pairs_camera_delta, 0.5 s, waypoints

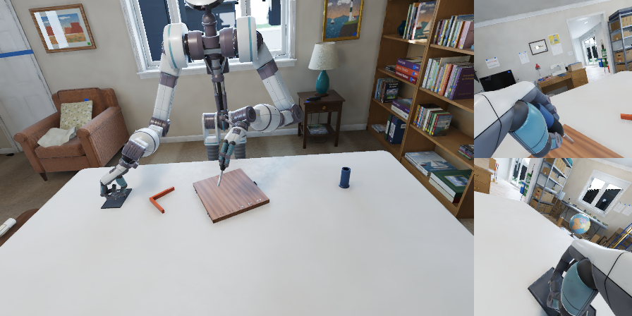R -585 195 1255, 0 93 36, -93 14 -34, 0, tips 24 50 133, 28 65 136, 9 54 84. L -53 18 1164, -27 95 14, 9 -12 99, 21, tips 22 -36 153, 33 -79 154, 9 -76 154. Base. Camera 760, -9 -87 -49

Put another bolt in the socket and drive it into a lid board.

R: position x=+78 y=-13 z=-19 rotation rx=-9.4 ry=-10.7 rz=-12.8 thumb thumb_x=+0 thumb_y=+2 thumb_z=-1 index index_x=+0 index_y=-1 index_z=-1 middle middle_x=+0 middle_y=+0 middle_z=+1 | L: position x=+0 y=-1 z=+0 rotation rx=+0.2 ry=+0.4 rz=-0.3 grip=-16 thumb thumb_x=+6 thumb_y=-32 thumb_z=-12 index index_x=-3 index_y=+21 index_z=-8 middle middle_x=+0 middle_y=+9 middle_z=-4 | base forward=+0 left=+0 turn_left=+0.0
